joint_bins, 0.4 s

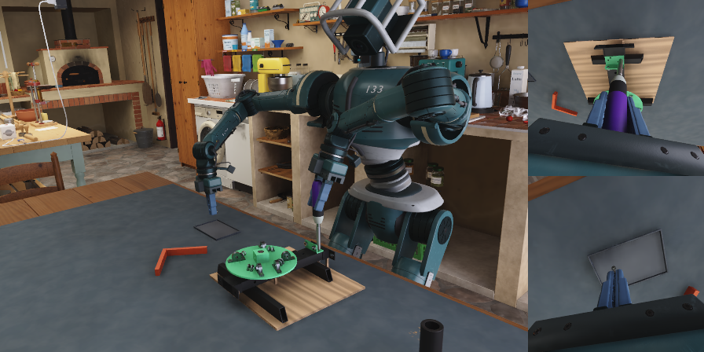R joints 47 85 -73 105 -95 64 -153, 348 -429 58, 0 10 -99, 13 99 10, 2. L joints 106 25 -110 136 -111 71 -84, 327 42 195, 34 -12 -93, 35 94 0, 29. Torso joints 402. Base. Camera 1094 800 584, -60 -75 -28, -77 63 -5

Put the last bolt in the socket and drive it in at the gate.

129 129 139 139 192 122 181 0 124 127 125 127 122 127 130 0 128 128 128 128
